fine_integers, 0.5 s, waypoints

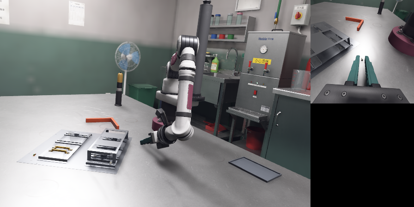R 212 121 14, -2 -86 -51, -100 2 0, 15. Camera 711 862 376, -57 -79 -22, -82 56 10
21206,12089,1416,15732,-16027,8916,1523

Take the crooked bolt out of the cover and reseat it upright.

21195,12082,1792,15745,-16043,8860,1525
